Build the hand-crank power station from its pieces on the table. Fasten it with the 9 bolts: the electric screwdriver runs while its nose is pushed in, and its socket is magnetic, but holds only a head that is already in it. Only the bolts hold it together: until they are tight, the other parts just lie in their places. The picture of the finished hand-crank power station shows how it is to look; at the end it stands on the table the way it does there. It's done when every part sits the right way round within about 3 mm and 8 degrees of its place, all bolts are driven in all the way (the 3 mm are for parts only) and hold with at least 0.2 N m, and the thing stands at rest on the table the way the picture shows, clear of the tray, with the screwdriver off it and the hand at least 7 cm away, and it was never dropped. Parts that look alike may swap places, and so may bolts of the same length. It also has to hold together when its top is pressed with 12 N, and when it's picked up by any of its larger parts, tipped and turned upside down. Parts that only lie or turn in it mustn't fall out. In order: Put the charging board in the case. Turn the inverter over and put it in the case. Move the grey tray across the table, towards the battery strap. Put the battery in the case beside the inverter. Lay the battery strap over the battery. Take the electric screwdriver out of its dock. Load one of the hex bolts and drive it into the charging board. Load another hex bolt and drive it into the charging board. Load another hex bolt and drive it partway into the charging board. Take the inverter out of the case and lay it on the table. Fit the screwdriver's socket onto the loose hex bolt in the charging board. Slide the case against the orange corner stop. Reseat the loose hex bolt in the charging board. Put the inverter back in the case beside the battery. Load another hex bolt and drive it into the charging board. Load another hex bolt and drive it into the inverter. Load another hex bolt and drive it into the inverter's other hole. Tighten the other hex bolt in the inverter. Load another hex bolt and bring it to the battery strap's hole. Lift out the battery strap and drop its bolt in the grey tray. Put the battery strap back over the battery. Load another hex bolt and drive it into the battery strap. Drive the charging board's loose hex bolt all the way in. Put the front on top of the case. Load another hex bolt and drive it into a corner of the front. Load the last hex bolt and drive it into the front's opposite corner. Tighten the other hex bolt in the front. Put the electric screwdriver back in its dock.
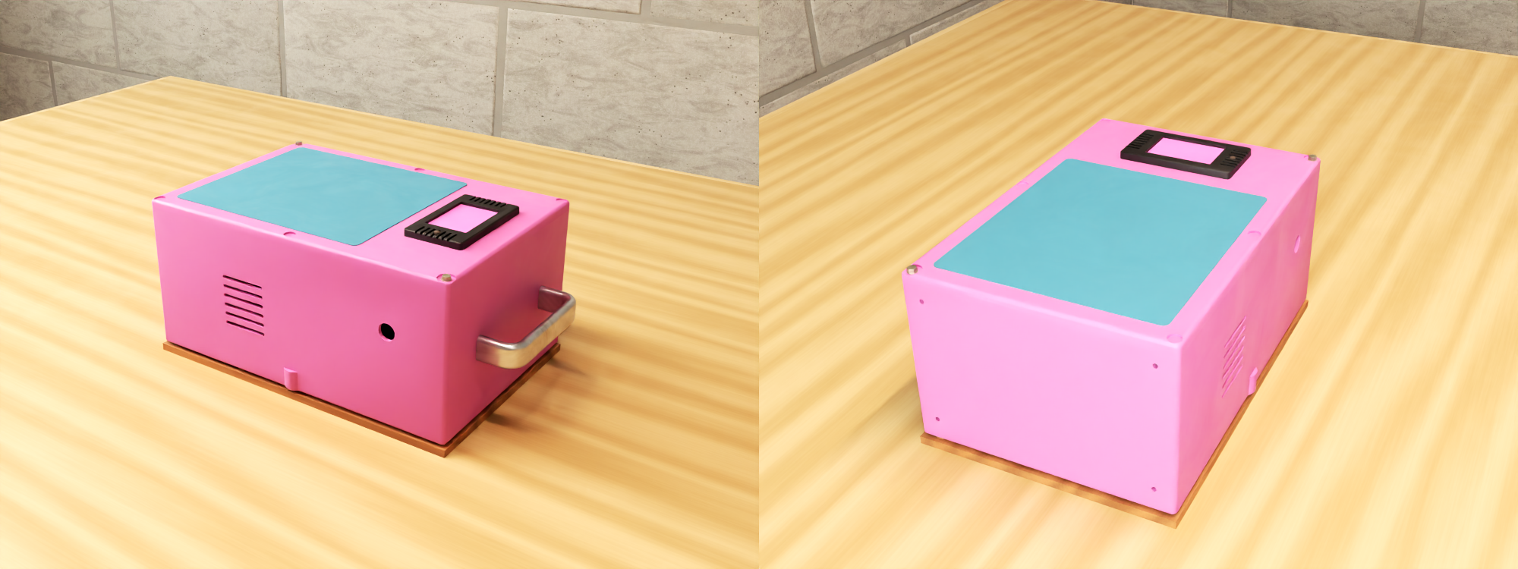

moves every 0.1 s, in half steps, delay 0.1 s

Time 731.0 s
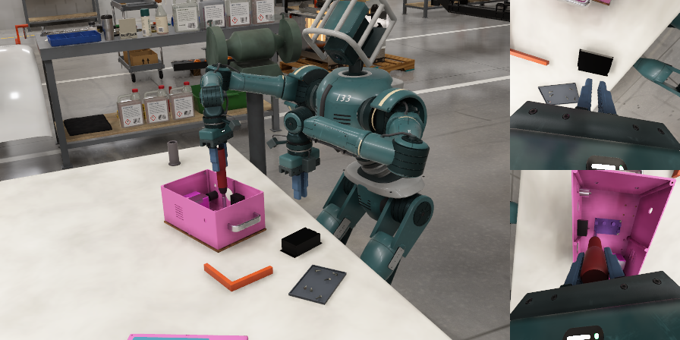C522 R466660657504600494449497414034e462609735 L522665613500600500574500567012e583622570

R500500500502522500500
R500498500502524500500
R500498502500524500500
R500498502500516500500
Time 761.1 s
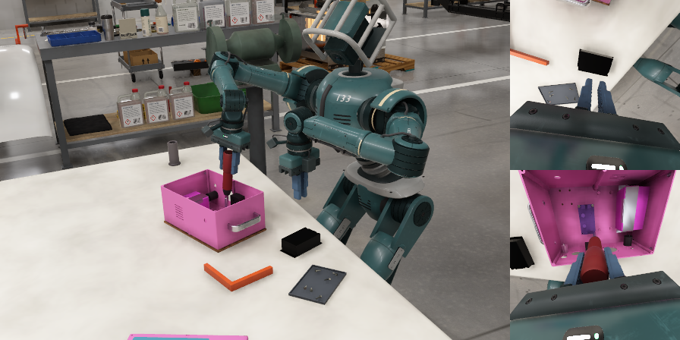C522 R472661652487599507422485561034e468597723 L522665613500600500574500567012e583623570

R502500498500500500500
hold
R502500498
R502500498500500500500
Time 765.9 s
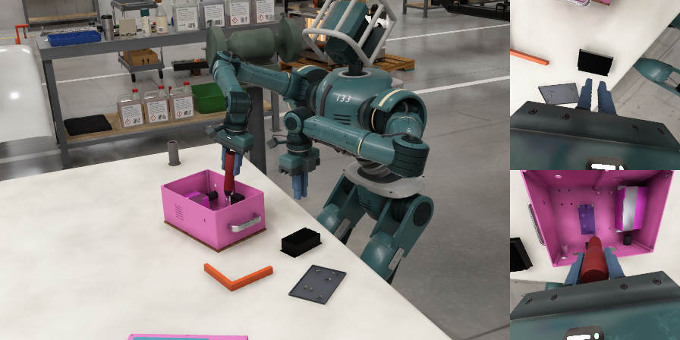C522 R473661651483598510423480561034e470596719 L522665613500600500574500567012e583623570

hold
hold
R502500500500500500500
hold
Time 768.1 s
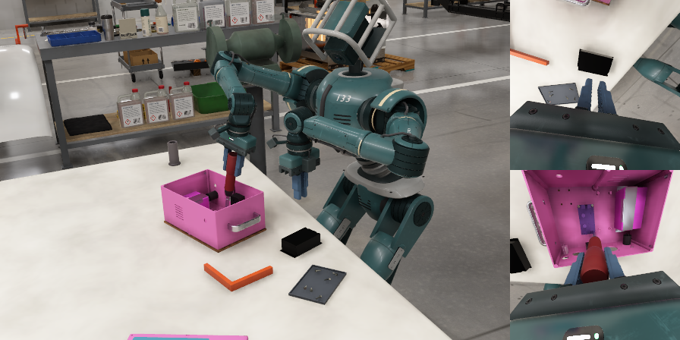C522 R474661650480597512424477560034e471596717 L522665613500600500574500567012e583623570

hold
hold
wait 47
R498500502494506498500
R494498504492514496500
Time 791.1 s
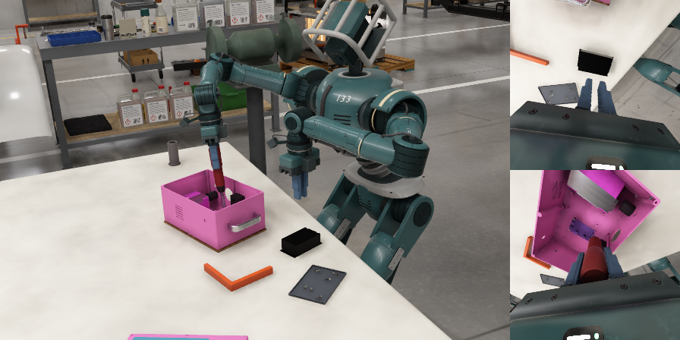C522 R463661660509599486507513599034e463602743 L522665613500600500574500567012e583623570

R504500490506498504500
R504500490506500504500
R504500490506500504500
R502500492506500504500
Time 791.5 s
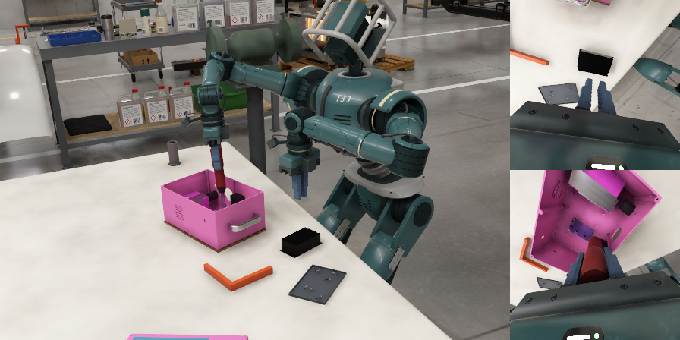C522 R464660658506599491506508599034e464600739 L522665613500600500574500567012e583623570

R502500492504500502500
R500500496502500502500
hold
hold
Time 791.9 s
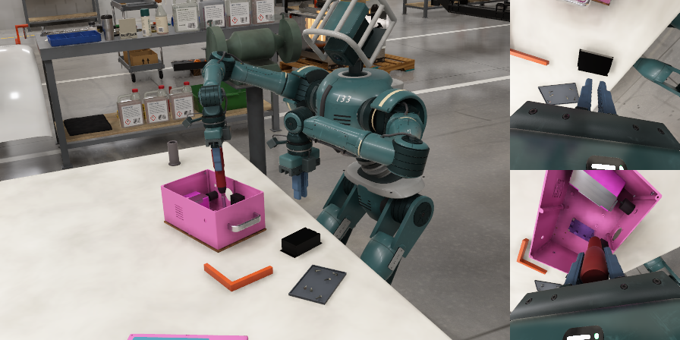C522 R465660657505600495506505600034e465599735 L522665613500600500574500567012e583623570

hold
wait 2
R500500500500494502500
R500500500498482502500
R500500500498472502500
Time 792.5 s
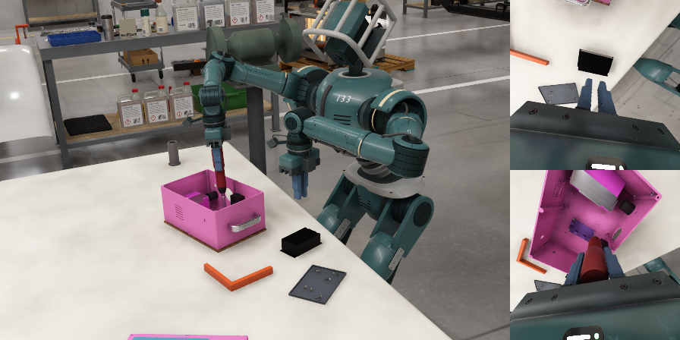C522 R465660657505600495504505600034e465599735 L522665613499600500574500567012e583623570

R500500498498468502500
R500500498498466502500
R500500498498466502500
R500500500496468502500
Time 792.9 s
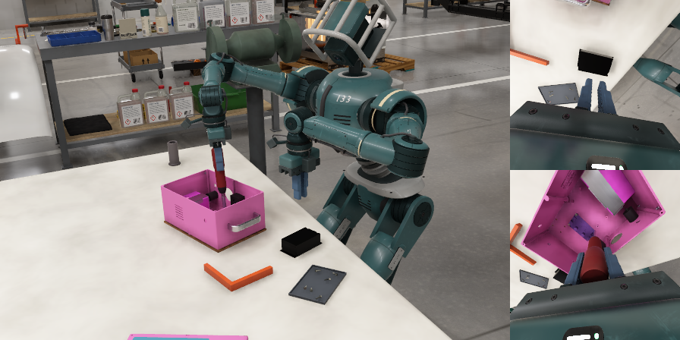C522 R465660657504600495482506598034e464601735 L522665613500600500574500567012e583623570

R500498500496468502500e500498502
R500496500496466502500
R500496498498466504500
R500496498496468504500
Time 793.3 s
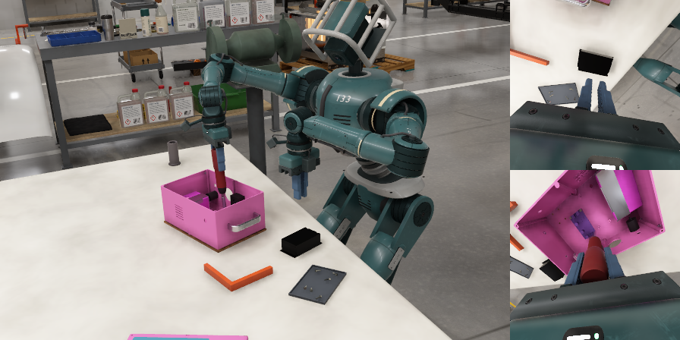C522 R465660657505600494459507591034e464601736 L522665613500600500574500567012e583623570

R500496500496468502500
R500498500496468502500
R500498498496466502500
R500496498496468502500
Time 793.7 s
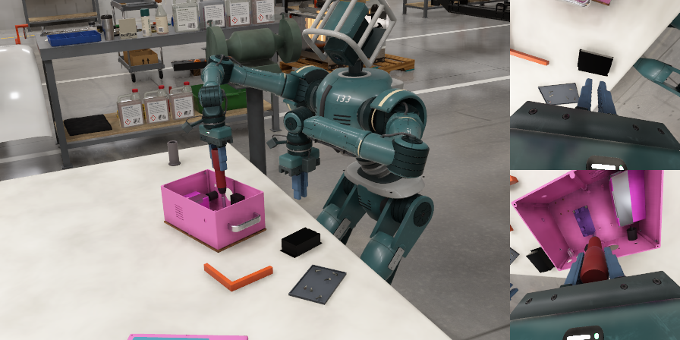C522 R465660657505600494438508578034e464602736 L522665613500600500574500567012e583623570

R500496498496468502500
R500496498496468502500
R500496498496468502500
R500496500496472502500
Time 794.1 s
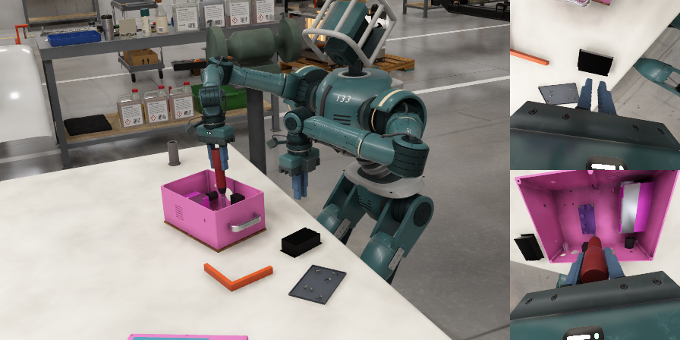C522 R465660657505600494421507561034e463604736 L522665613500600500574500567012e583623570

R500496500496484502500
hold
hold
hold
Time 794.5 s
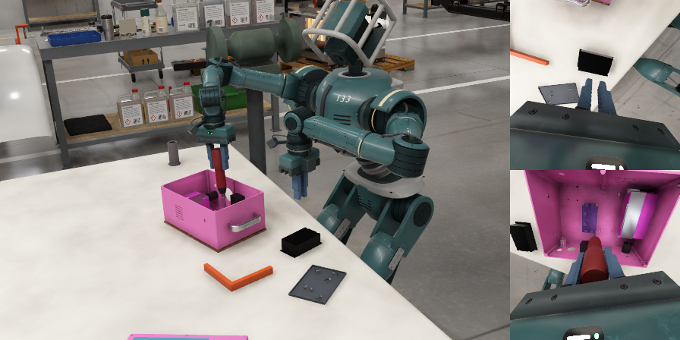C522 R465660657505600494414507550034e463604736 L522665613500600500574500567012e583623570

hold
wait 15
R498496500498508500500
R498496500496520498500
R498498502496530496500
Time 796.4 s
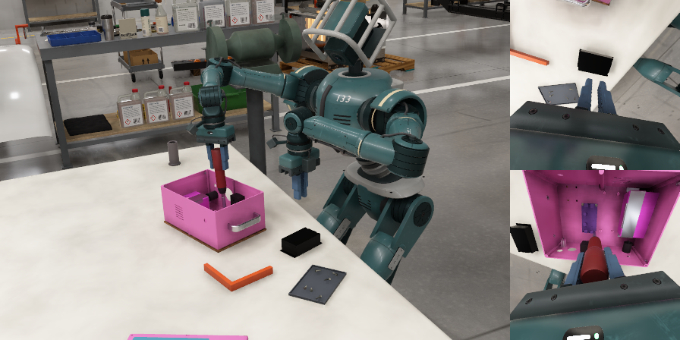C522 R465660657505600493416508554034e463604736 L522666613500600500574500567012e583623570

R498498502496534498500
R500498502498534498500
R498498502498534496500
R498498504496534496500
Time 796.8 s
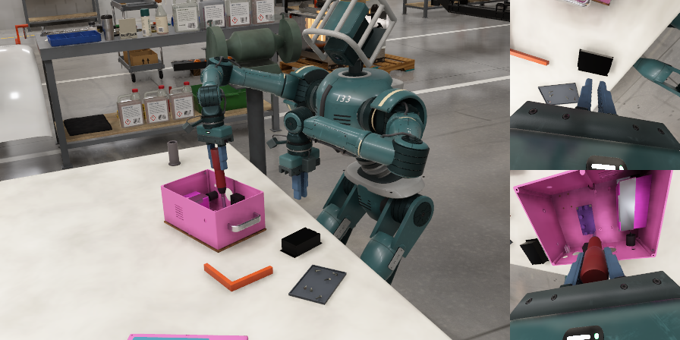C522 R464661658506599492431510572034e463604738 L522665613500600500574500567012e583623570

R498498504496532496500
R498498502498532496500e502492508
R498498502498532496500
R498498502498534496500
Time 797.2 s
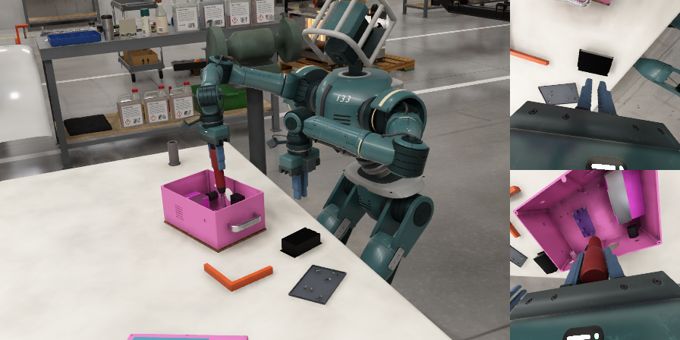C522 R464661659507599490451512586034e463604740 L522665613500600500574500567012e583623570

R498500502498534496500
R498500502498534496500
R498500502498532496500
R498500504498532496500
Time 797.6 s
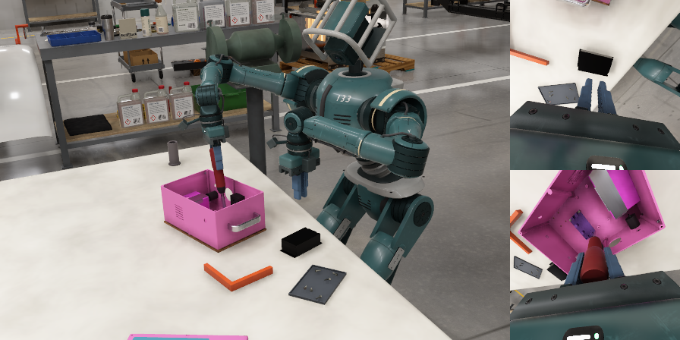C522 R463661659508599488474514596034e463603741 L522665613500600500574500567012e583623570

R498500504498532496500
R498500504498532494500
R496500504500532494500
R498500502500526496500
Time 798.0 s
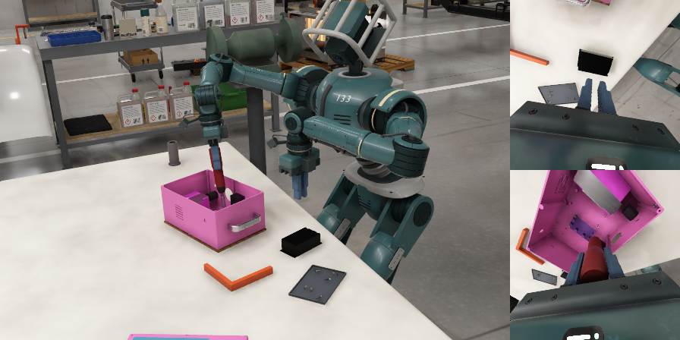C522 R463661660509599486498514599034e463603743 L522666613500600500574500567012e583623570

R498500502
hold
hold
hold
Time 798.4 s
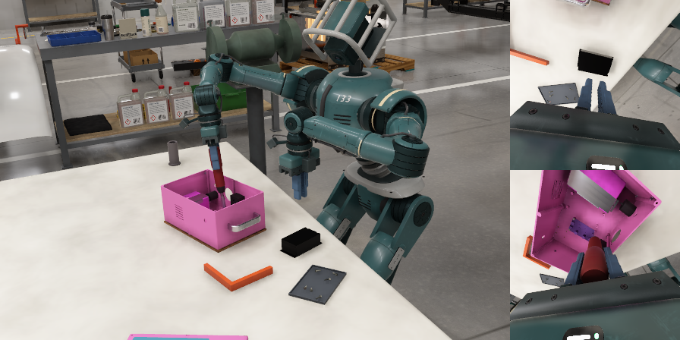C522 R463661661509598485506514599034e463603744 L522665613500600500574500567012e583623570

hold
hold
hold
hold
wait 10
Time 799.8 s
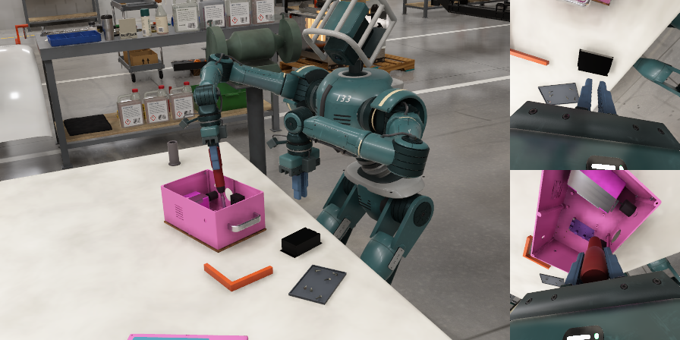C522 R463661661509598485506514599034e463603744 L522665613500600500574500567012e583623570

hold
hold
hold
hold
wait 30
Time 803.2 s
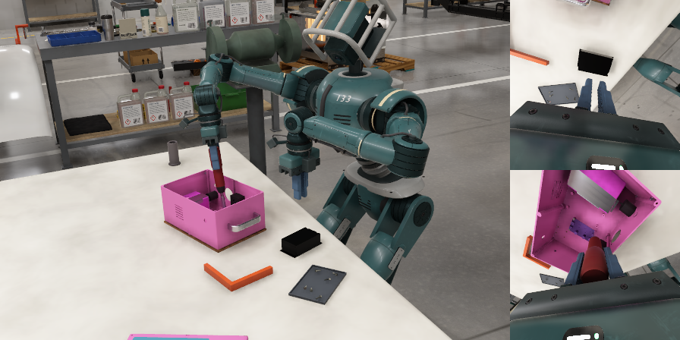C522 R463661661509598485506514599034e463603744 L522665613500600500574500567012e583623570

hold
hold
hold
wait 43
L500500500500500500506
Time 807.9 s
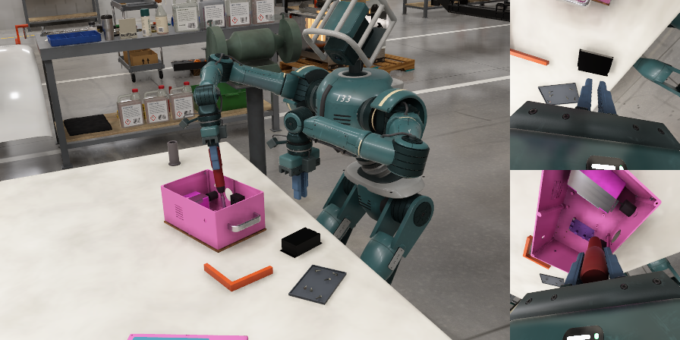C522 R463661661509598485506514599034e463603744 L522665613500600500574500567012e583623570

L490500506504504500500
L475498513510508500500
L453498524522514501500
L433496534532522503500
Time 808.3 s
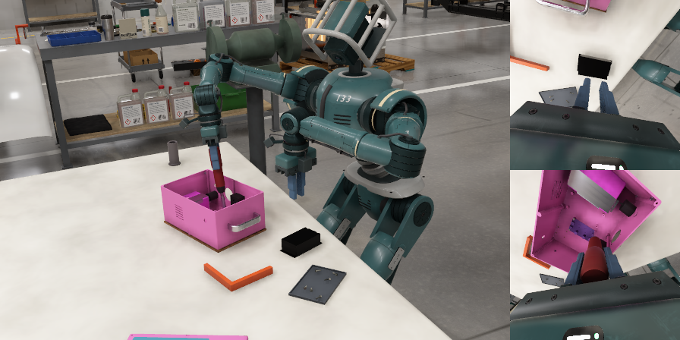C522 R463661661509598485506514599034e463603744 L519665615499600506576497564018e581623570

L414492541540528505500
L402490546544530508500
L396490548546530512500
L396492548546530514500
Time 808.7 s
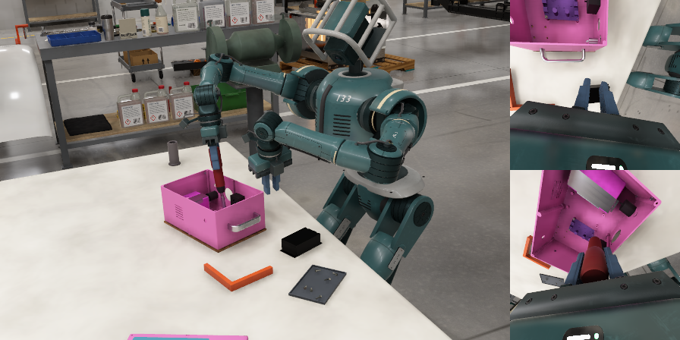C522 R463661661509598485506514599034e463603744 L500664624500594535588484544018e569627573

L398490546545528516500
L398488542545526518500
L406490541543524520500
L421496539537520519500
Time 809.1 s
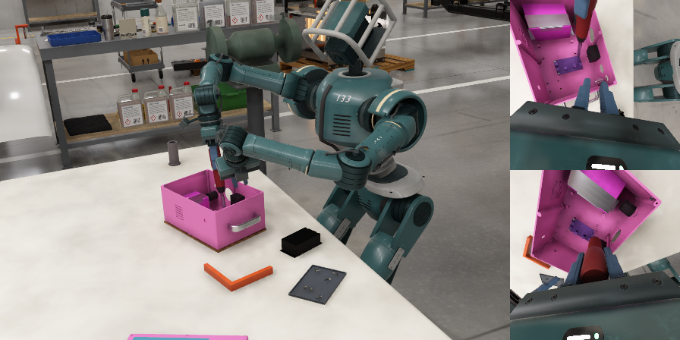C522 R463661661509598485506514599034e463603744 L478661633500577564597483519018e552634583

L443508536527514515500
L463522531516508509500
L481534529508502504500
L491538528
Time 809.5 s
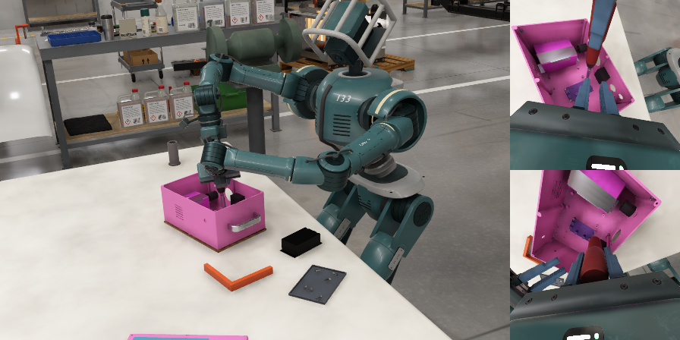C522 R463661661509598485506514599034e463603744 L467664640501565576599490508018e541639593

L497538526
L497534524
L497530520
L497528518
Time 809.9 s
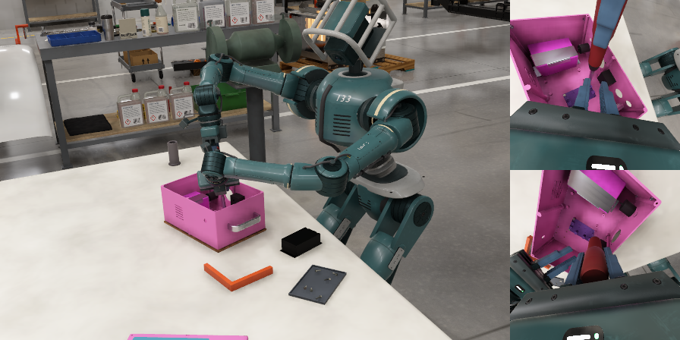C522 R463661661509598485506514599034e463603744 L466672645500564577599490508018e541644595

L497524516
L499522514
L500516512
L500510508
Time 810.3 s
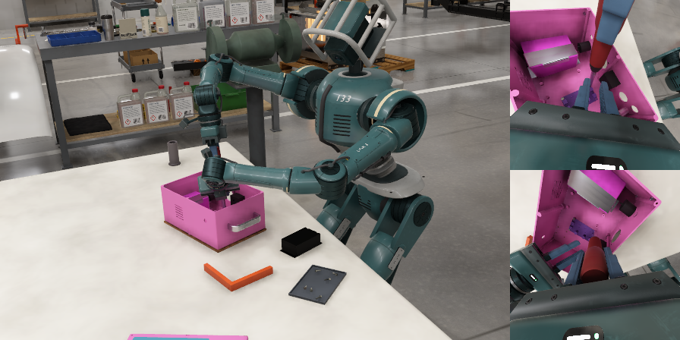C522 R463661661509598485506514599034e463603744 L466677649500564577599490508018e540646596

L500506504
hold
hold
hold
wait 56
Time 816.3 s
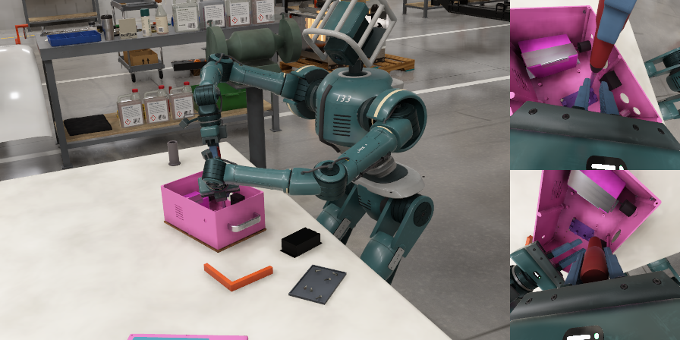C522 R463661661509598485506514599034e463603744 L466678649500564576599490508018e540647597

hold
L502504504
L502508506500502500500
L502510506
L502510506
L502510508
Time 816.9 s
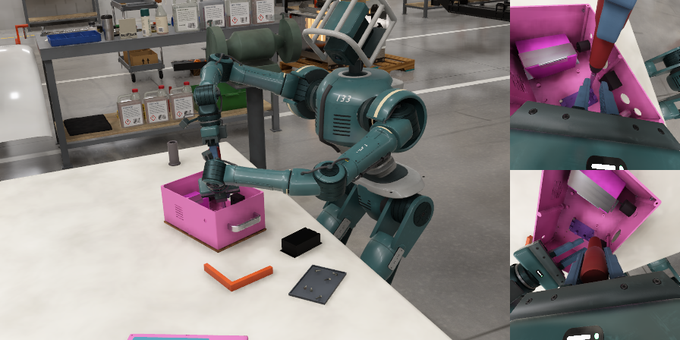C522 R463661661509598485506514599034e463603744 L466679650501564576599490508018e540648597

L500510508
L498510508
L498512506
L500512506
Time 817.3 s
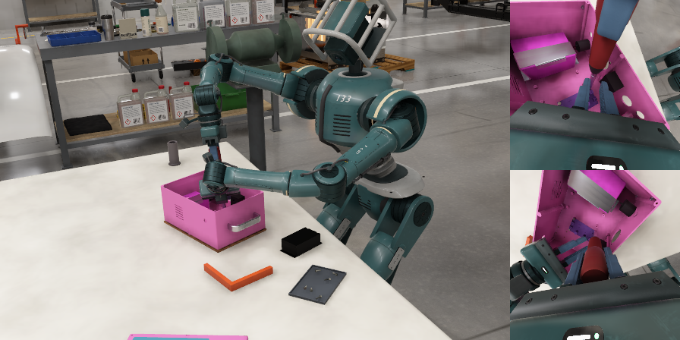C522 R463661661509598485506514599034e463603744 L466681652501564576599490507018e540649598

L500510506
L500508506
L500510506
L502510506
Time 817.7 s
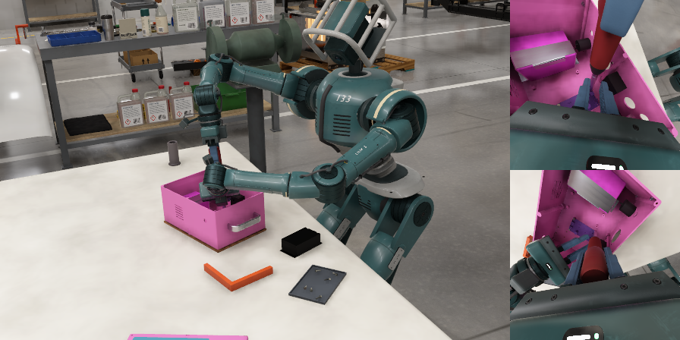C522 R463661661509598485506514599034e463603744 L466683653501564576599490507018e540650599

L502510506
L500510506
L498510506
L498510506
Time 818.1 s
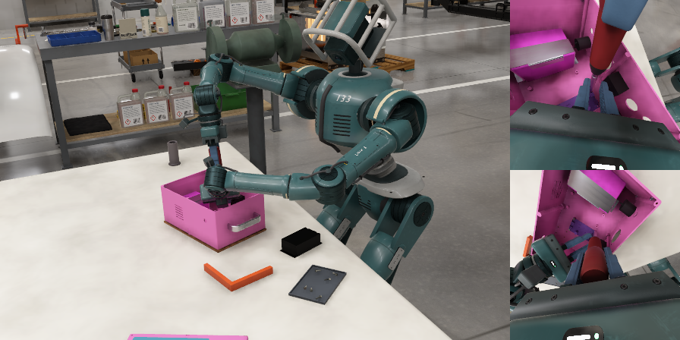C522 R463661661509598485506514599034e463603744 L466685655501564577599490507018e540651599

L500508506
L500508506500502500500
L500508506500504498500
L500508506500506498500
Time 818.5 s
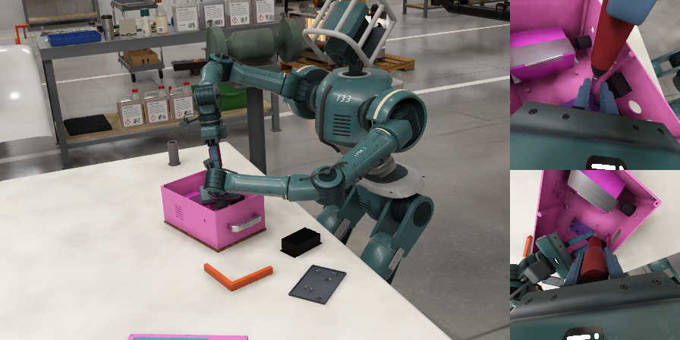C522 R463661661509598485506514599034e463603744 L466687656501564577599490507018e539652600

L500506506500506500500
L500504506500504500500
L500506504500504500500
L500504504500504498500
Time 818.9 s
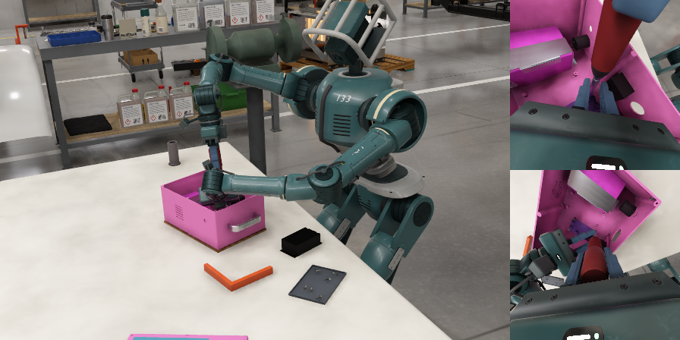C522 R463661661509598485506514599034e463603744 L466689657504564577599489503018e538652602

L500504504500504498500
hold
hold
L500500500
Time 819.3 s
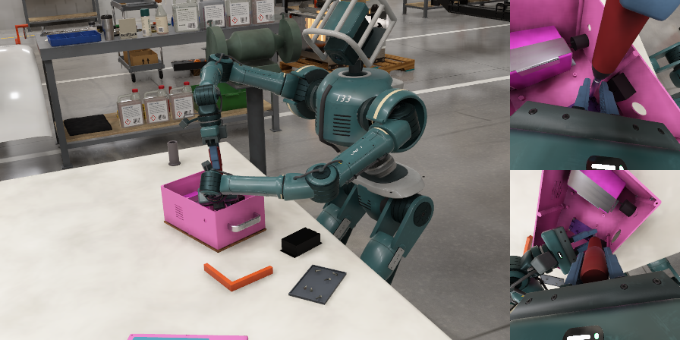C522 R463661661509598485506514599034e463603744 L466689658507564576599488501018e536652604

hold
hold
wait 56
L500502502
L500502502500500500482
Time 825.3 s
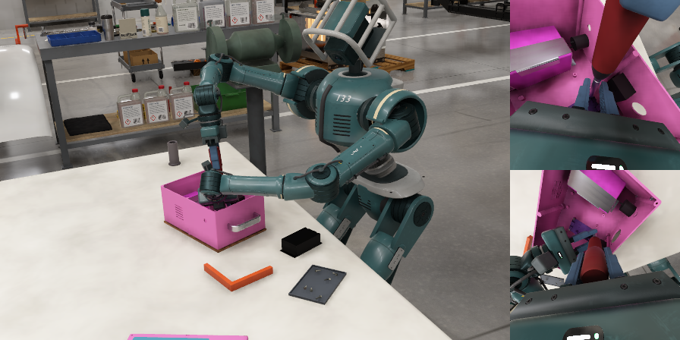C522 R463661661509598485506514599034e463603744 L466689658507564576599488501018e536652604

L500502502
hold
R500500500
hold
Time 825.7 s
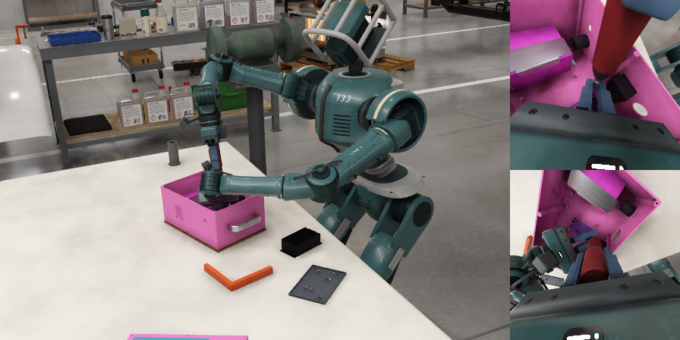C522 R463661661509598485506514599034e463603744 L466690658507564576599489501010e536652604

hold
hold
hold
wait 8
L500500500500498500500
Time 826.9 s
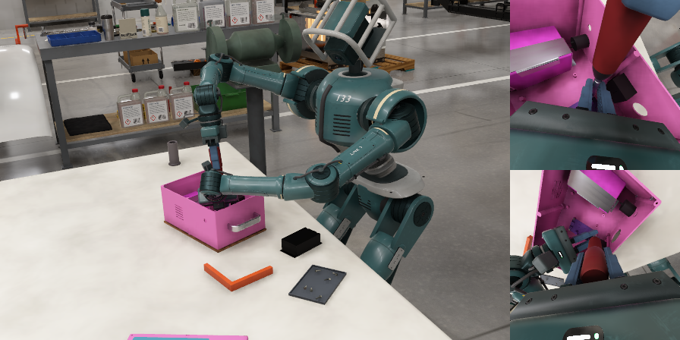C522 R463661661509598485506514599034e463603744 L466690658507564576599489501010e536652604

L500500500500494500500
L500500500500492500500
L502500500500494500500
L502502500500494500500
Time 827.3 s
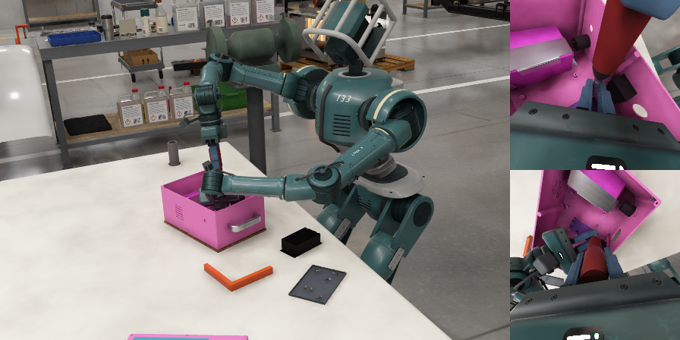C522 R463661661509598485506514599034e463603744 L466690658504564576599490504010e537653603

L502502500500492500500
L500502500500492500500
L500502500500494500500
hold
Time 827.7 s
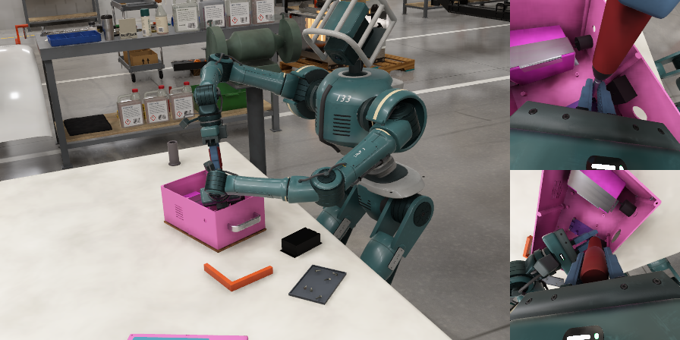C522 R463661661509598485506514599034e463603744 L466690658499564576599491509010e539653601

hold
hold
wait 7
L500502500498498500500
L500502500498496500500
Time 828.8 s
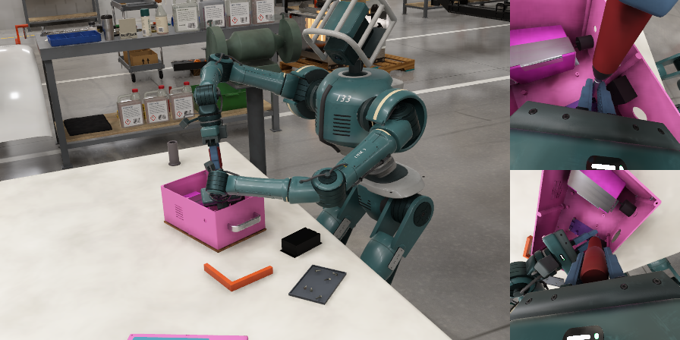C522 R463661661509598485506514599034e463603744 L466690658498564576599491511010e540654600

L500502500498494500500
L500502500500492500500
L500502500500492500500
L500502498500492500500
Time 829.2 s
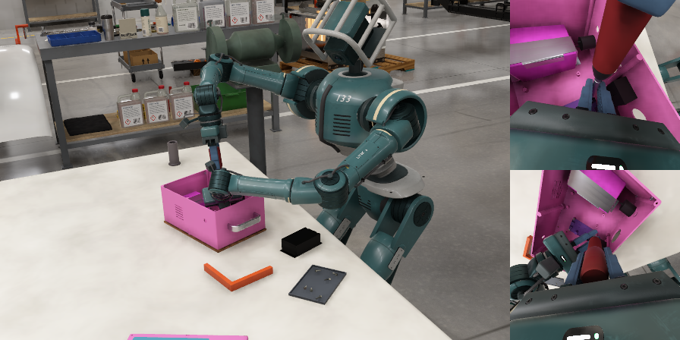C522 R463661661509598485506514599034e463603744 L466690658494565576598492515010e541654599

L500502498498494500500
L500500500498494500500e506494490
L500500500498494500500
hold
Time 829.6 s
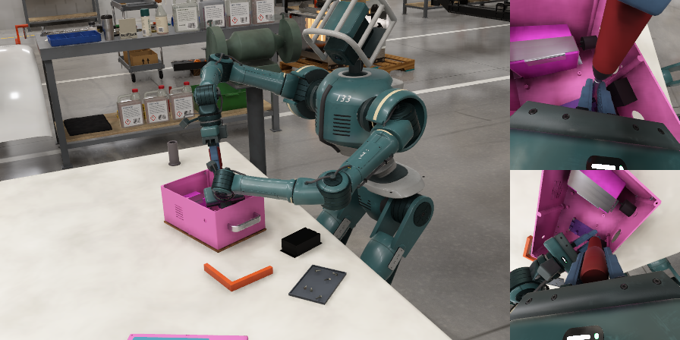C522 R463661661509598485506514599034e463603744 L466690658490565575598492520010e543654597

hold
hold
hold
L500500500
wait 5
L500500500500498500500
